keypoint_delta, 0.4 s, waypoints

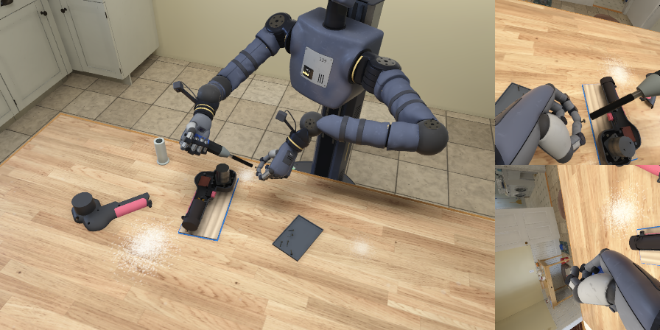R -142 695 769, 23 -25 -94, -58 74 -34, 0, tips 36 65 102, 20 39 68, 5 37 69, -9 32 67, -21 29 65. L 35 847 837, -66 68 32, 15 -30 94, 0, tips 17 -39 106, 19 -51 108, 6 -45 63, -11 -43 56, -22 -42 51. Base. Camera 1016, 0 70 71, 100 0 0

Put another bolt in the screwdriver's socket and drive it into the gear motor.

R500499500501500500501500500t498506496i500506486m500507484r499507479l499511485 L497499502496498496498499497t502486491i503513490m500500500r500500500l500500500 B500500500
